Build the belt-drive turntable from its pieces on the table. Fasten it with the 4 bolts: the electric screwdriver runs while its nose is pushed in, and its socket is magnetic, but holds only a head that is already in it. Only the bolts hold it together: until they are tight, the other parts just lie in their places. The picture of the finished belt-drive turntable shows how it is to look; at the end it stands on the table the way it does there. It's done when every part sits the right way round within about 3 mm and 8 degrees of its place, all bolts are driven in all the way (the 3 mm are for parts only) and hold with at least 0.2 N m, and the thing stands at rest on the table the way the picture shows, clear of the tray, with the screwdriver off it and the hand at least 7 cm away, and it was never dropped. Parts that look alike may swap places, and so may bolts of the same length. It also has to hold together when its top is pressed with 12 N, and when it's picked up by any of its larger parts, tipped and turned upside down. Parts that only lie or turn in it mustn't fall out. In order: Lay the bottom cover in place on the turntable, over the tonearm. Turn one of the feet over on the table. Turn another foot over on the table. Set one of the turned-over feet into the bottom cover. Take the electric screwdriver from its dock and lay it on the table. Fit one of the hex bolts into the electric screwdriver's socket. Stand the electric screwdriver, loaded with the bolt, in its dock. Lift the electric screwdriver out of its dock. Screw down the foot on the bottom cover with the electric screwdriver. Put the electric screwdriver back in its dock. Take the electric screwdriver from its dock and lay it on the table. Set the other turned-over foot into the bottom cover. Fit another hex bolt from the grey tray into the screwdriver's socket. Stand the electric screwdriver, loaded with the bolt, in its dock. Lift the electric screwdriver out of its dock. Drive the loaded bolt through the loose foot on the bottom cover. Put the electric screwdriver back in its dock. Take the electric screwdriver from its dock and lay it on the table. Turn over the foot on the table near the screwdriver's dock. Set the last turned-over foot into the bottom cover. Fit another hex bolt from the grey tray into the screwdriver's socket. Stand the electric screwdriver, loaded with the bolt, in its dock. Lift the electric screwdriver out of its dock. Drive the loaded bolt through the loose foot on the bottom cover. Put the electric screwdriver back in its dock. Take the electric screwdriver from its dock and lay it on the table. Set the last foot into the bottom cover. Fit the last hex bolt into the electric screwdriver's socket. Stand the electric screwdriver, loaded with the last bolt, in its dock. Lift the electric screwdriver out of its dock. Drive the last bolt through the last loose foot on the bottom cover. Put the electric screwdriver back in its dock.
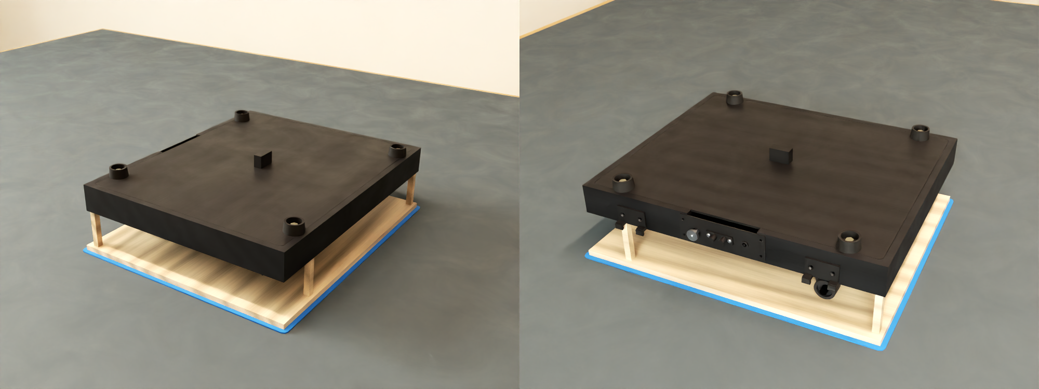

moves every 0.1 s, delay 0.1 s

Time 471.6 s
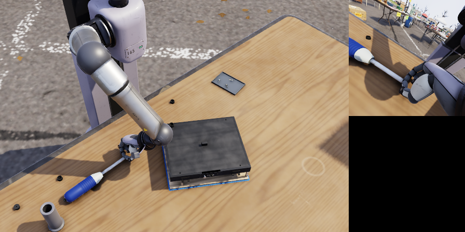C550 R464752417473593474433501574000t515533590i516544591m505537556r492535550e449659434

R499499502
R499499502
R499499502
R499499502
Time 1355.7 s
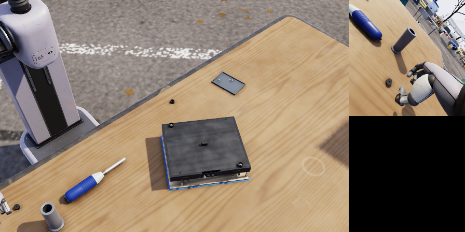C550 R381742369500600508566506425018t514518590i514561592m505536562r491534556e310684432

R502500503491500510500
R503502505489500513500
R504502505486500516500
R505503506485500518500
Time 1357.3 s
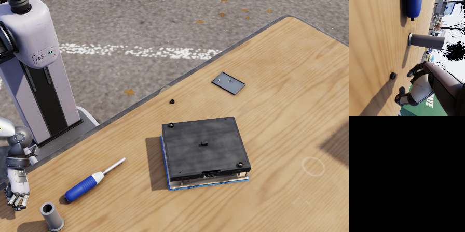C550 R383746372441568457562504422019t514518590i514561592m505536562r491534556e332674426

hold
hold
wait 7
R501500501
R500505501
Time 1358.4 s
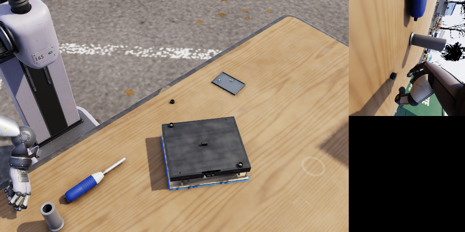C550 R383746372440566455562504422019t514518590i514561592m505536562r491534556e333674425

R500511501
R500516501
R500518501
R500516501
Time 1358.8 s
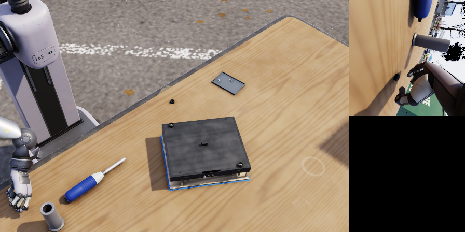C550 R383750372440566455562504422019t514518590i514561592m505536562r491534556e335675425

R500513501
hold
R501504501
hold
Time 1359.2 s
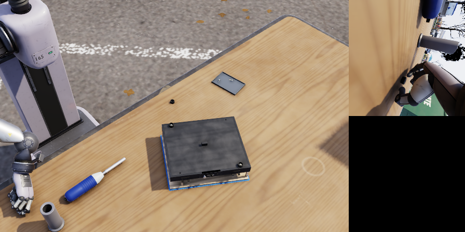C550 R383753372440566455562504422019t514518590i514561592m505536562r491534556e336677424

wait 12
R500500501
hold
hold
hold
hold
hold
hold
hold
hold
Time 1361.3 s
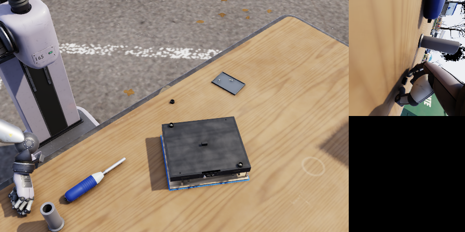C550 R383754372440566455562504422019t514518590i514561592m505536562r491534556e336677424

hold
hold
hold
hold
hold
hold
hold
R500500501
hold
R500501501
hold
hold
hold
hold
hold
hold
Ri500499500
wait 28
R500499500i500498500
R501499499
Rt501505500i501495500
R501499499i501495500
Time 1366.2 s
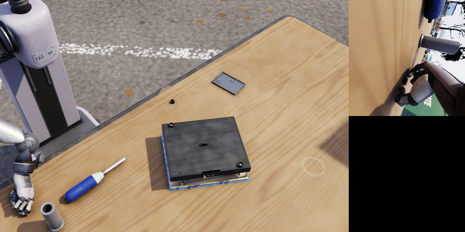C550 R383754372440566455562504422018t514518590i514560591m505536562r491534556e337677424

Ri501495500
Rt500502500i500495500
Rt500502500i500495500
Rt500502500i501495500
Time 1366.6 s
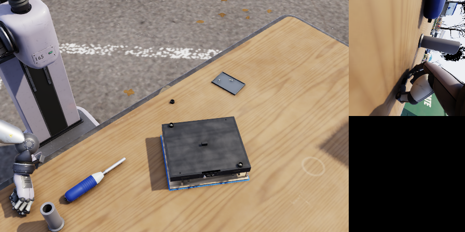C550 R384754372440566455562504422010t514523590i515554592m505536562r491534556e337677424

Rt500503500i501495500
Rt500503500i501495500
Rt500500499i500499499
Rt500501499i500498498m500500498r500500498
